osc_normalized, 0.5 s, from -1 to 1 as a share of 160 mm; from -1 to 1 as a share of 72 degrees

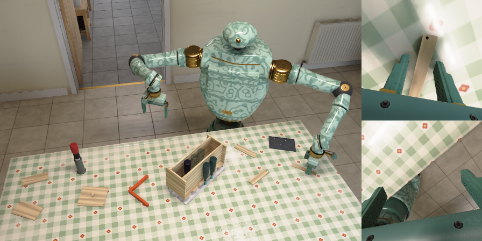R 422 -345 245, 0 0 -100, 0 -100 0, 110. L 356 489 16, -1 0 -100, 98 -22 -1, 37. Base. Camera 1584 138 1318, -71 -21 -67, -29 96 1

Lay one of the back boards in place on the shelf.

[0.000, 0.000, 0.000, 0.000, 0.000, 0.000, -1.00, 0.001, 0.000, -0.013, 0.002, -0.004, 0.000, 0.37, 0.000, 0.000, 0.000]
